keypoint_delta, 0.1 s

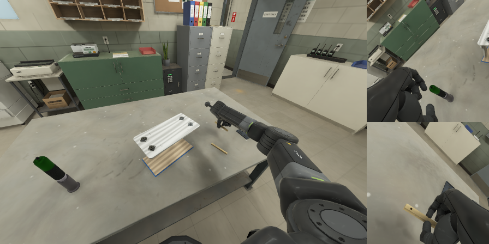R 276 556 629, 0 100 0, 82 0 57, 0, tips 18 34 106, 19 55 108, 6 44 68, -10 41 61, -22 39 56. L -423 224 146, -1 100 0, 22 0 -98, 17, tips 17 -25 107, 17 -69 108, 6 -43 74, -10 -41 66, -21 -39 59. Base. Head -24 36. Camera 1376, 1 63 77, 100 -2 0

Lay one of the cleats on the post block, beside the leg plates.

R486459491507501500495501500t500503499i500497499r500500500l500500500 L500500500499500504501500495t500500500i500500500m500499499r500500499l500500500 E501500
